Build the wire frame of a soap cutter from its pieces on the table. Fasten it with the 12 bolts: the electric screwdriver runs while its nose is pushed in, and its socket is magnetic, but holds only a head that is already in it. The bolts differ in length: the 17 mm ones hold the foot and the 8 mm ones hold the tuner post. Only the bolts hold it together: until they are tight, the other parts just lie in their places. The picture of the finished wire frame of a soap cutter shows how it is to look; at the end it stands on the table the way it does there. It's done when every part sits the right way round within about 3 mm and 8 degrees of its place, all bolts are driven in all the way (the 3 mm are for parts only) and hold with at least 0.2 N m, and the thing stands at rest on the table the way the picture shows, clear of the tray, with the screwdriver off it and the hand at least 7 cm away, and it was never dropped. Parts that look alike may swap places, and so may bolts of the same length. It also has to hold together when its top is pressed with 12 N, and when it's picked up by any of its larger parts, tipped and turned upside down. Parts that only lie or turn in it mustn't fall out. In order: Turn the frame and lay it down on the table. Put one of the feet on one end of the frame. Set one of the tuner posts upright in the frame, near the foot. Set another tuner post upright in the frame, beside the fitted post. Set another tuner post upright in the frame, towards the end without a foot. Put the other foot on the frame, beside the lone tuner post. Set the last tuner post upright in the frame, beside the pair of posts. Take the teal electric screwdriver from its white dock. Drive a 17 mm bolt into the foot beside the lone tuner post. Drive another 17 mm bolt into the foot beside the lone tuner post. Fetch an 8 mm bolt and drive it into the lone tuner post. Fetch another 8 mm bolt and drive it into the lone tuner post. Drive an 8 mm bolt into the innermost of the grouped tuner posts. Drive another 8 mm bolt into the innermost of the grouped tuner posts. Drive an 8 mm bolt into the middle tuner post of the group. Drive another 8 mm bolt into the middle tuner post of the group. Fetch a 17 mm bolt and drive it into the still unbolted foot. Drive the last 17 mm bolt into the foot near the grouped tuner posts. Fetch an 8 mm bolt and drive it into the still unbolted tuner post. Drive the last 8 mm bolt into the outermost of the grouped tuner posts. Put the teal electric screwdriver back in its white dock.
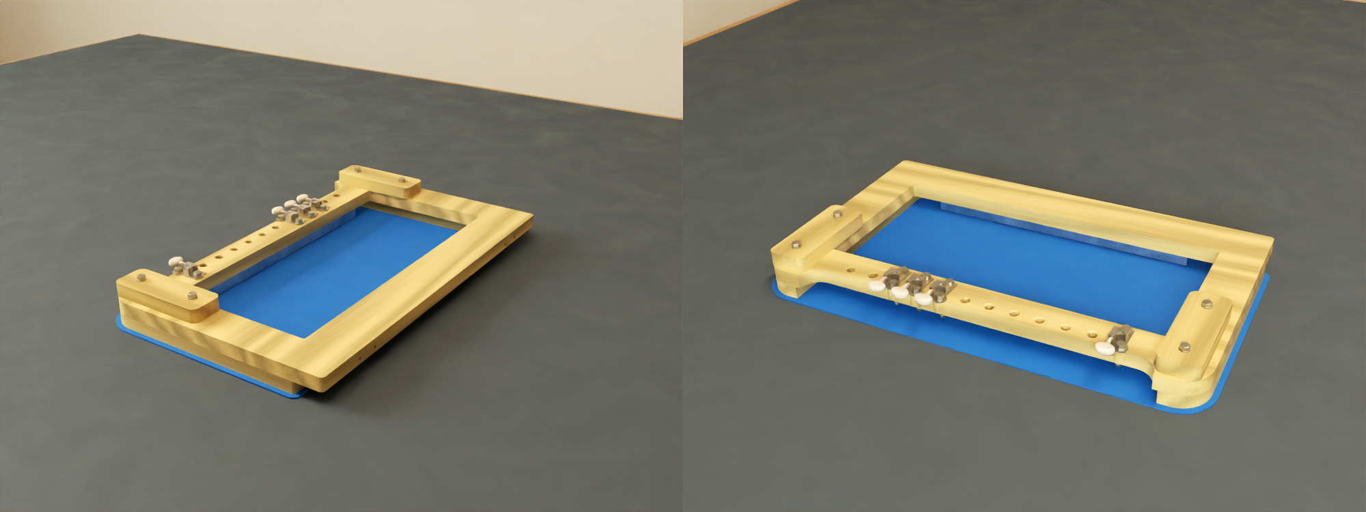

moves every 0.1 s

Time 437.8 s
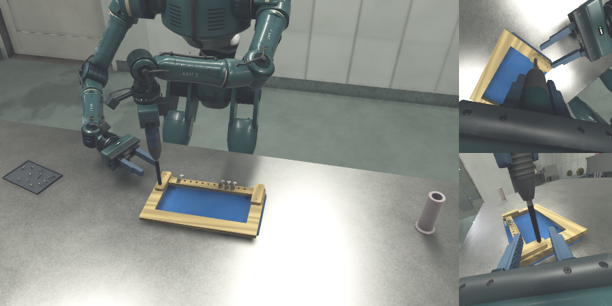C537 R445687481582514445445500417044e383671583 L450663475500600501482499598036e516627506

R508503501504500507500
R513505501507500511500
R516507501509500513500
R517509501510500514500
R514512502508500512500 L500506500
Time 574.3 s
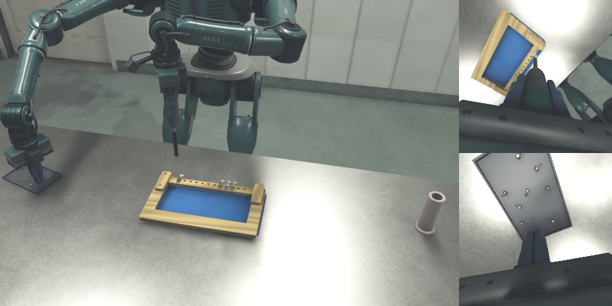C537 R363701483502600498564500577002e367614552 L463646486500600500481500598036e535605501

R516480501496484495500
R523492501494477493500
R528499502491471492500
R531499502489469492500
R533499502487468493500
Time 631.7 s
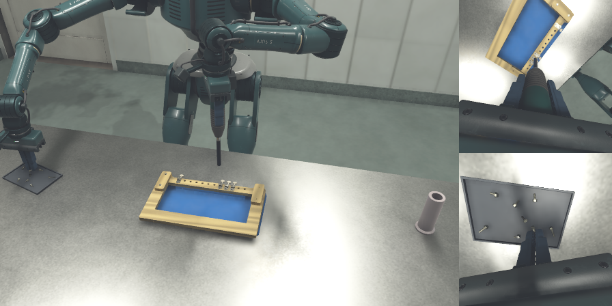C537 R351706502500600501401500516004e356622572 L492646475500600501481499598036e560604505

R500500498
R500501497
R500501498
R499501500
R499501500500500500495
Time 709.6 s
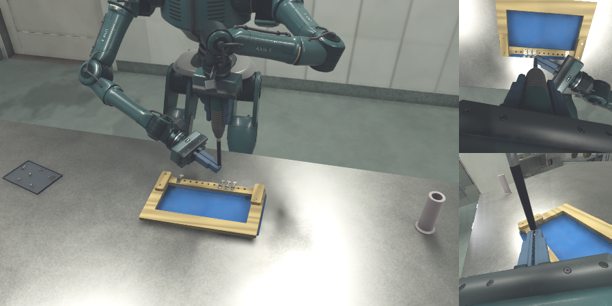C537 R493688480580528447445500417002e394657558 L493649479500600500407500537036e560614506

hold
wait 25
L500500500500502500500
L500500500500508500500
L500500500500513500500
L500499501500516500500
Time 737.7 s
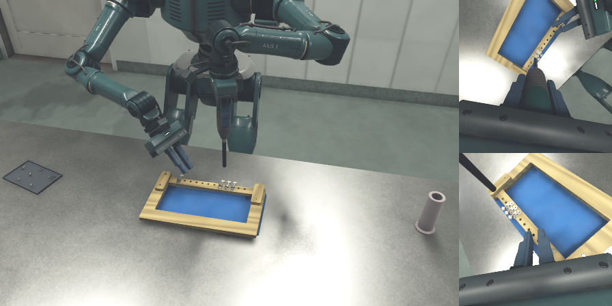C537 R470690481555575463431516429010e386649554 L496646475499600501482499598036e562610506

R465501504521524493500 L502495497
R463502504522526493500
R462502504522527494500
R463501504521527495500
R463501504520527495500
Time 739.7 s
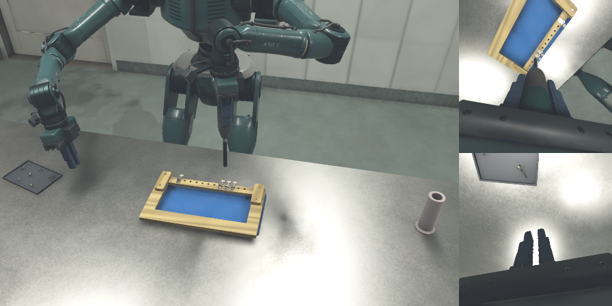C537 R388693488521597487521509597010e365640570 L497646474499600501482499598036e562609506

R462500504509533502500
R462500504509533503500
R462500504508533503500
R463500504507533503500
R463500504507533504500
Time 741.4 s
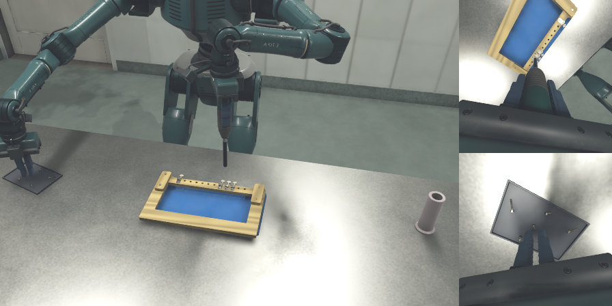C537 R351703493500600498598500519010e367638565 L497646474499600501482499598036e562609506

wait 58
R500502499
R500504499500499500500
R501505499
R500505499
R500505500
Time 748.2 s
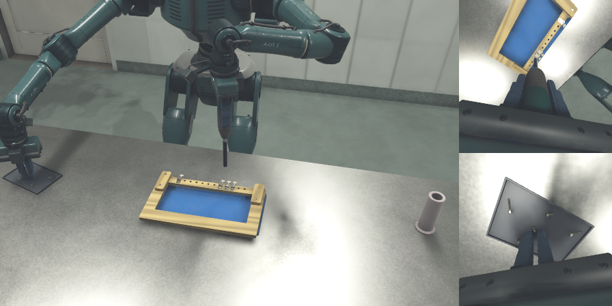C537 R351706492500600498598500520004e368639564 L497646474499600501482499598036e562609506

hold
R500500501
R500500502
R500501503
R500502502
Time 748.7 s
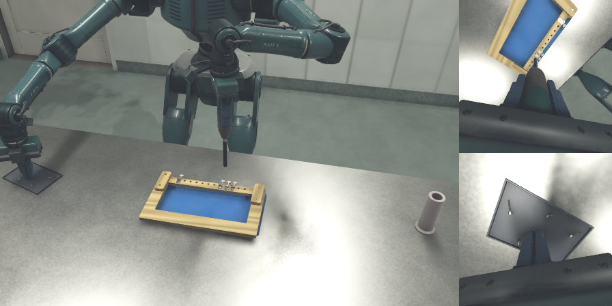C537 R351707493500600498598500520004e368639565 L497646474499600501482499598036e562609506

hold
hold
R500501501500500500495
hold
R499501500
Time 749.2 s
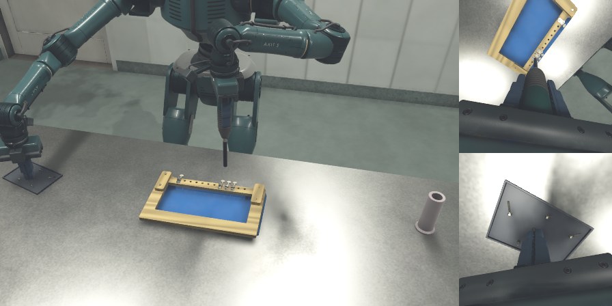C537 R351707493500600498598500520002e368639565 L497646474499600501482499598036e562609506

R499501500
hold
hold
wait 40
R500499500
R500493500
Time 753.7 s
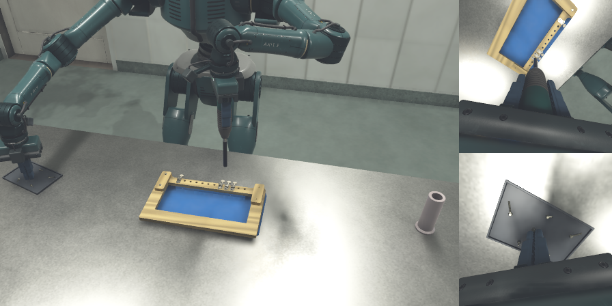C537 R351707493500600498598500520002e368639565 L497646474499600501482499598036e562609506

R501485500500498499500
R506475500499495498500
R512471499498490497500
R522480498496482496500
R530493496494475494500
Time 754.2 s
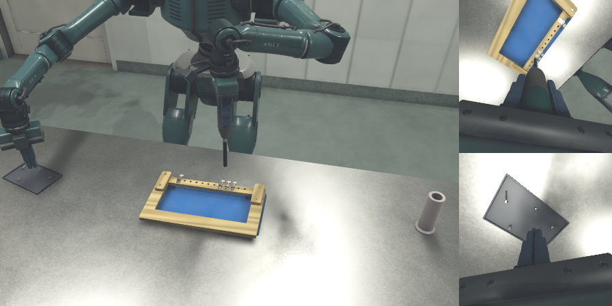C537 R358696492506600495592497540002e364637568 L497646474499600501482499598036e562609506

R536499496492471493500
R540499495491468493500
R542499495489467494500
R543500495488466494500
R542499496486467495500
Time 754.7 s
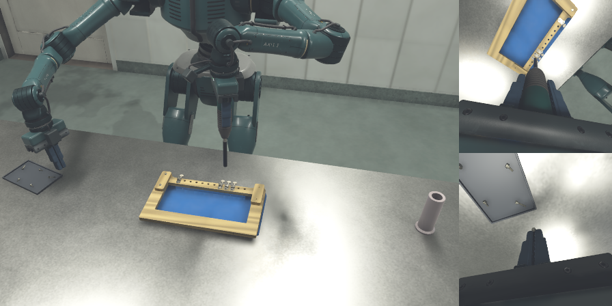C537 R380695489524596484552501586002e364640572 L497646474499600501482499598036e562609506

R542498496485467496500
R541498496484468497500
R542498495483469498500
R543499496482469498500
R542498496481469499500
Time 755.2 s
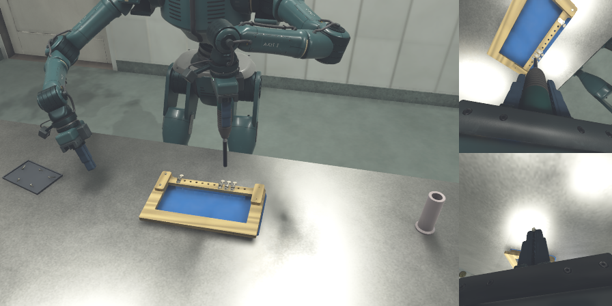C537 R403694486541588475496530595002e365644575 L497646474499600501482499598036e562609506

R541498496480470500500
R541497496478471501500
R541497496477472501500
R540497496477473502500
R541498496476474503500
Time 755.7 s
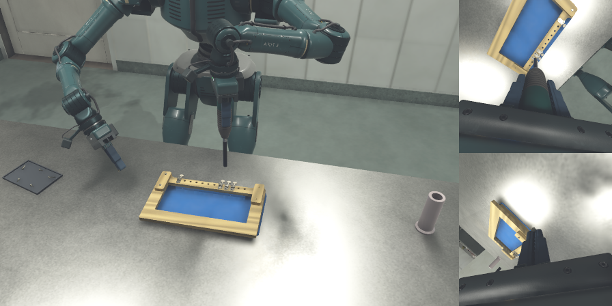C537 R426692484555576466451563560002e369650575 L497646474499600501482499598036e562609506

R541497496475475503500
R540497496474476504500
R541497496473476505500
R541497496472478505500 L500498500500497500500e501495500
R541496496471479505500 L500498500500493500500
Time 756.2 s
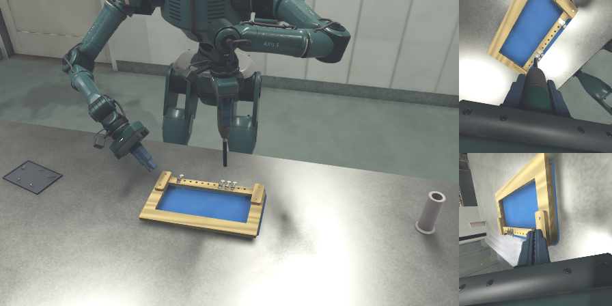C537 R449690483566561457431573497002e376655574 L497646474499600501479499598036e562608506

R541497497471480506500 L500499500500488500500e502491500
R540497496470481507500 L500499500500483500500
R540496496469482507500 L500498500500477500500
R540496496468484507500 L500498500500472500500
R540498497468485508500 L500499500500469500500
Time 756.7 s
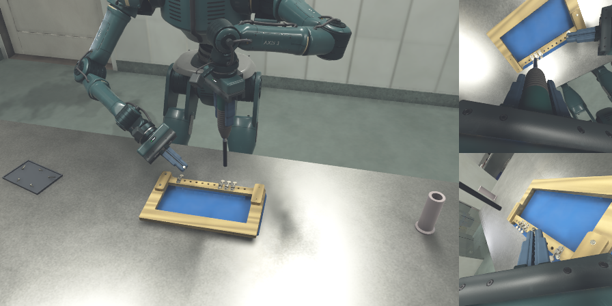C537 R472689481575543451434544439002e385661571 L497646474499600500441499581036e563606506

R539497497469487508500 L500499500500468500500
R536497497471489508500 L500499500500469500500e500498500
R534498496474491507500e522505492 L500499500500472500500
R534497490481494505500 L500499500500478500500
R533498486488496503500 L500500500500484500500
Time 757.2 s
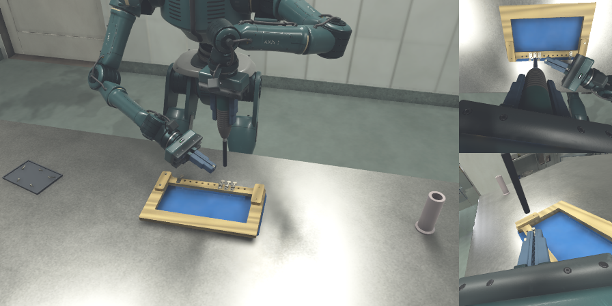C537 R489687479580530447443505418002e398664566 L497646474500600500411500545036e563605506

R525500487494498502500 L500503500500490500500
R515500490 L499503500
R507500495 L499502501500499500500
R502500499
hold
hold
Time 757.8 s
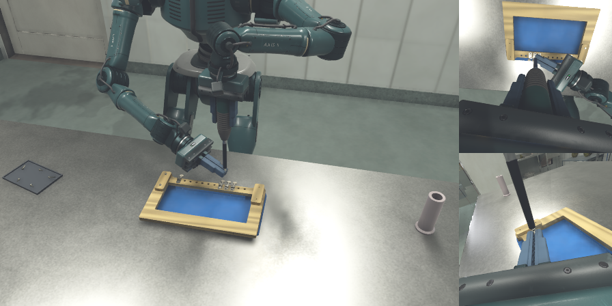C537 R497687475580528447445500417002e405664561 L497647474500600500407500537036e563606506

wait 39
L500499499
L501500498
L501501499
L500502500
L500502500
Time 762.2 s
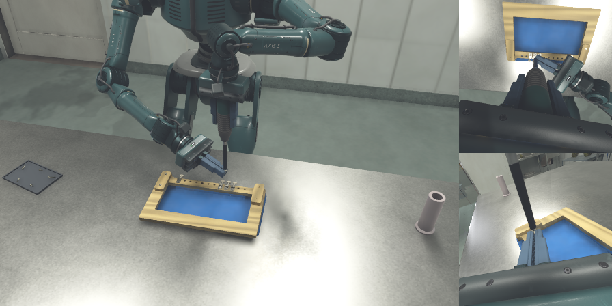C537 R497687475580528447445500417002e405664561 L497648474500600500407500537036e563607506

L500501500
L500500500
L500500500
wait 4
L500500500
hold
hold
hold
Le494525501
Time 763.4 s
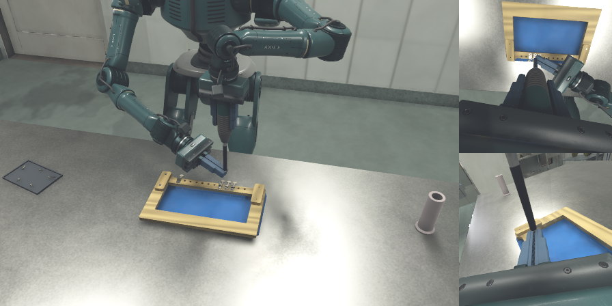C537 R497688475580529447445500417002e405664561 L497649474500600500407499537036e563607506

hold
hold
R500498501499500499500
hold
hold
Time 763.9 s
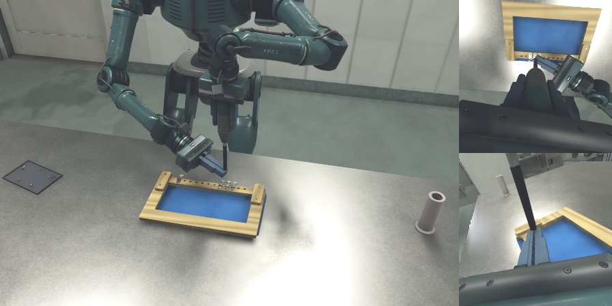C537 R497688475580528447445500417002e406664562 L497649474500600501407499537036e561613506

hold
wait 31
L500500500500502500500
L500500500500507500500
L500499501499512500500
R500499500 L500500501499516500500
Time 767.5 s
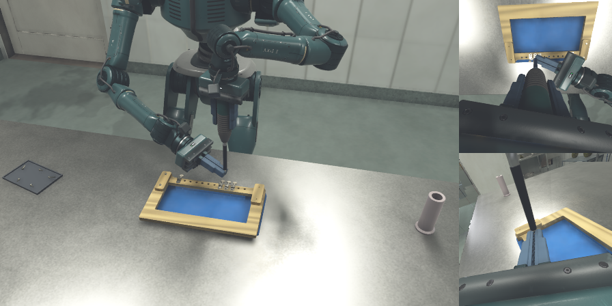C537 R497687475580528447445500417001e406664562 L497649474499600500413500549036e562613506

L500500500500518500500
L500499500500519500500
L500499500500519500500
L500499500500518500500
L500500500500518500500
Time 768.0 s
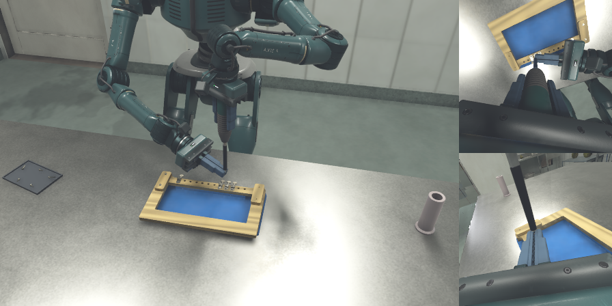C537 R497687475580528447445500417002e406664562 L497649474499600501434499576036e562613506

L500500500500519500500
L500499500500518500500
L500499500500518500500
L500500500499518500500
L500500500499518500500
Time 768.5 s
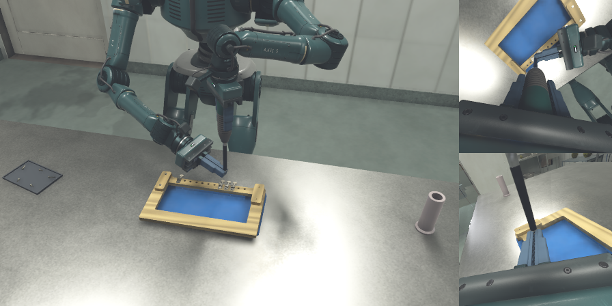C537 R497688475580528447445500417002e406664562 L497649474499600501465499593036e562612506

L500499500500517499500
L500499500500513499500
L500500500499509500500
hold
hold
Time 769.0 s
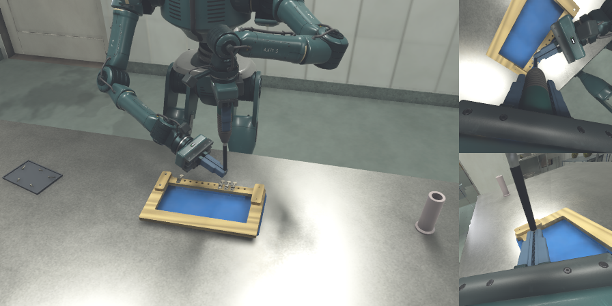C537 R497688475580528447445500417002e406664562 L497649474499600501482499598036e562612506

hold
hold
Le494517500
hold
hold
L500498500
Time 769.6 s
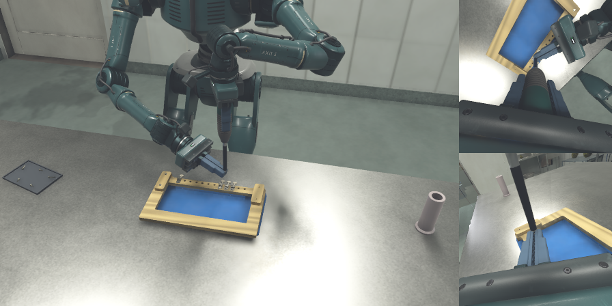C537 R497687475580528447445500417002e405665561 L496649474499600501481499598036e560617506

hold
hold
hold
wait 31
L500500500500496500500
L500500500500490500500
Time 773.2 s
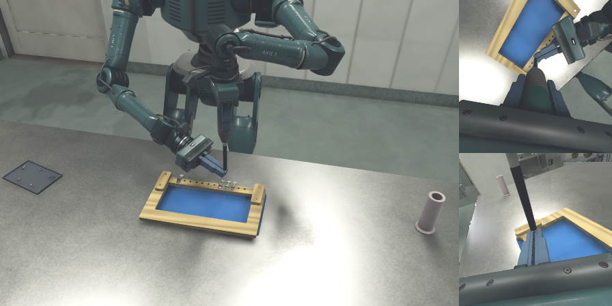C537 R497688475580528447445500417002e405665561 L497649474499600501477499597036e560617506

L500500500500485500500
L500500500499483500500
L500500500499482500500
L500499500500481500500
L500500500500481500500
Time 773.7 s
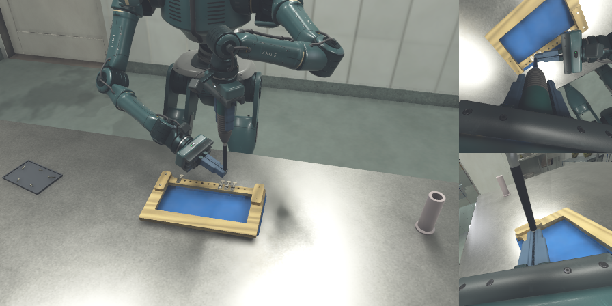C537 R497688475580528447445500417001e405665561 L497649474499600501446499584036e560618507

L500500500500482500500
L500500500500482500500
L500499500500481500500
L500500500500482500500
L500500500500482500500
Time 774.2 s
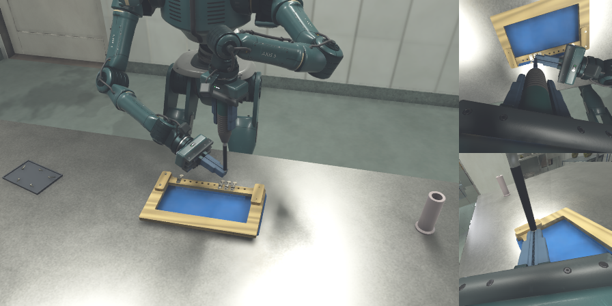C537 R497688475580528447445500417001e405664561 L497649474499600501421499561036e559619507

L500500500500482500500
L500499500500482499500
L500499501500485500500
L500499501500489500500
L500499500500493500500
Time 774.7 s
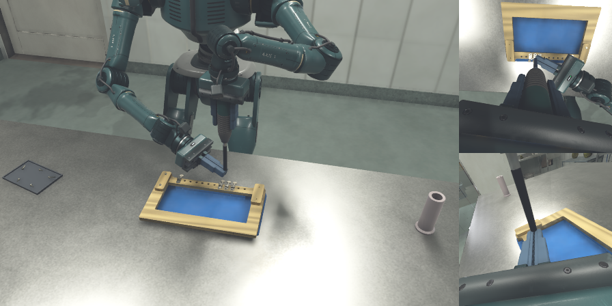C537 R497687475580528447445500417001e405665561 L497649474500600500407500538036e559620507

L500499500
hold
hold
Le492516502
hold
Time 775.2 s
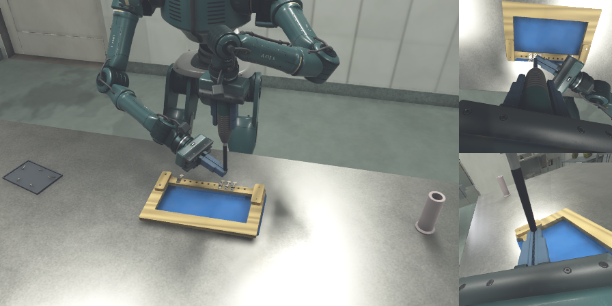C537 R497687475580528447445500417001e405665561 L497649474500600500407500536036e558623507

hold
hold
hold
hold
hold
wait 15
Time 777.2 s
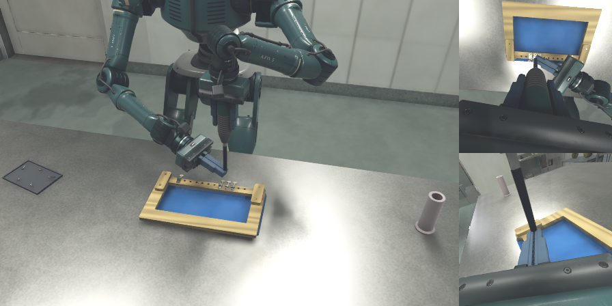C537 R497687475580528447445500417001e405665561 L497649474499600500407499536036e557624507

hold
hold
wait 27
R500500500500500500514
R500500500500500500508
hold
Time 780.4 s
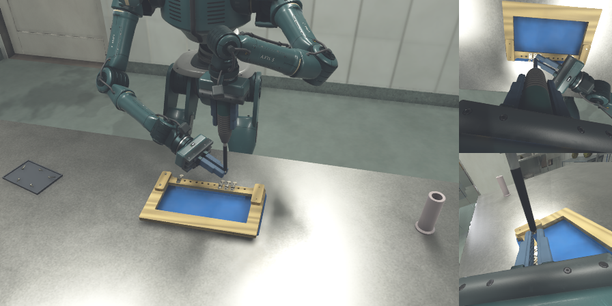C537 R497687475580528447445500417009e405665561 L497649474500600500407500536036e557624507

hold
hold
L500497500
R499500501500500500536 Le502494499
R496500503
R492500506 L500498500
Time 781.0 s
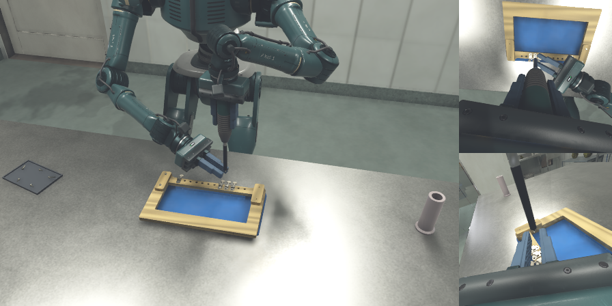C537 R497687476580528447445500417020e405664562 L497649474500600500407500536036e557623507

R487500509
R485500510 L500500500
R488499508 L500507501e503500501
R493499505 L500514501e506499502
R497500503 L500520501e508499503
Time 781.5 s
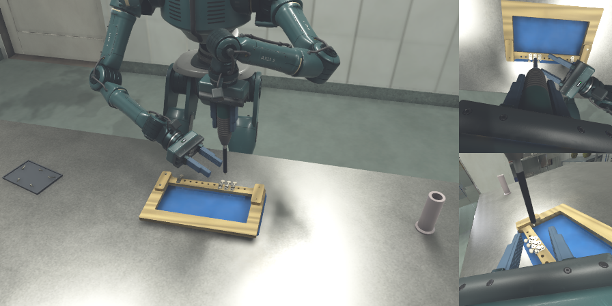C537 R491687480580528447445500417044e398665566 L497652474500600500407500536036e559623507

L500522501e509498503
L500521501e507498502
L500515500
L500508500
L500504500
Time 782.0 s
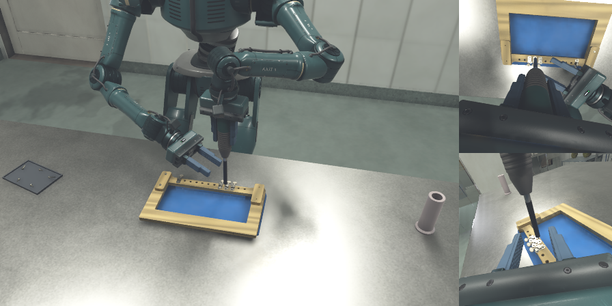C537 R490687480580528447445500417044e398665566 L497662474500600500407500536036e561623509

L500502500
R500500500 L500501500
hold
hold
hold
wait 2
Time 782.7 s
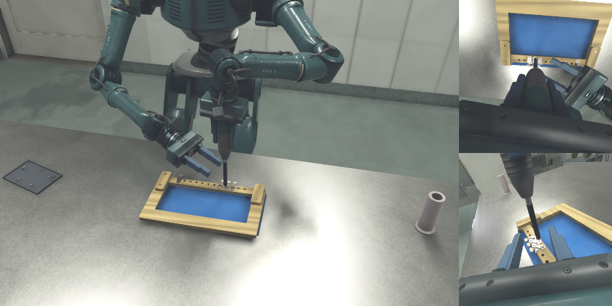C537 R490687480580528447445500417044e398665566 L497663474500600500407500536036e561623509

hold
hold
hold
hold
hold
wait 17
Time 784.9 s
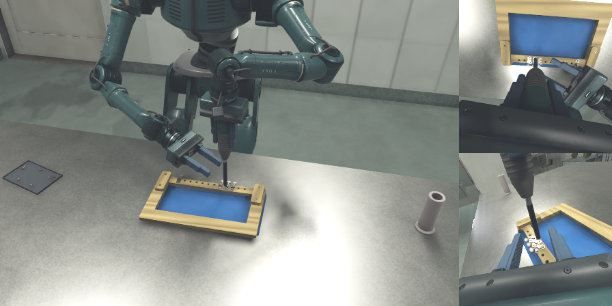C537 R490687480580528447445500417044e398665566 L497663474500600500407500536036e561623509

hold
hold
hold
hold
hold
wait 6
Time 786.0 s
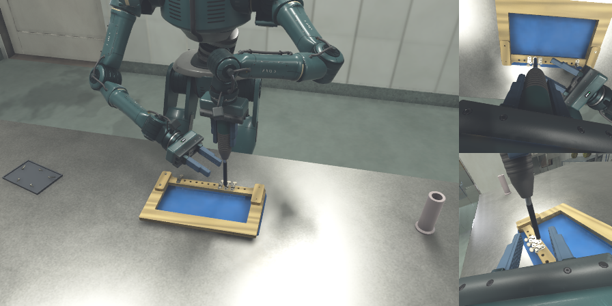C537 R490687480580528447445500417044e398665566 L497663474500600500407500536036e561623509

hold
hold
hold
hold
hold
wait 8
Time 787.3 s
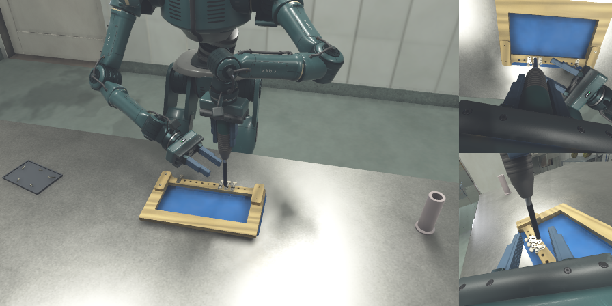C537 R490687480580528447445500417044e398665566 L497663474500600500407500536036e561623509

hold
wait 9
L500499500
L500500500
L500502500
L500503500
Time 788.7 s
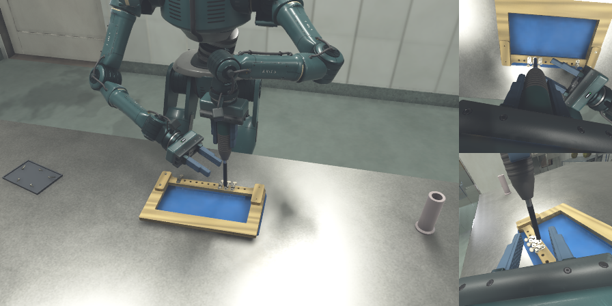C537 R490687480580528447445500417044e398665566 L497663474500600500407500536036e561624509

L500502500
L500501500
hold
L500500500
L500501500
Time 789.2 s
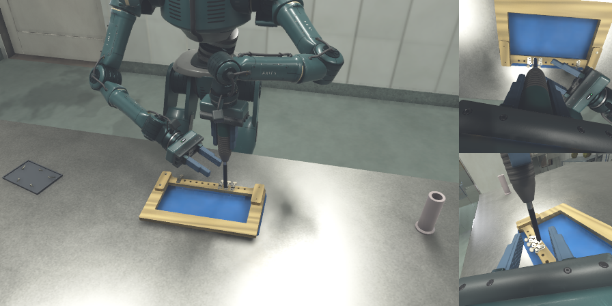C537 R490687480580528447445500417044e398665566 L497665474500600500407500536036e561624509

hold
L500500500
L500500500
L500501500
L500501500
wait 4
Le494519504
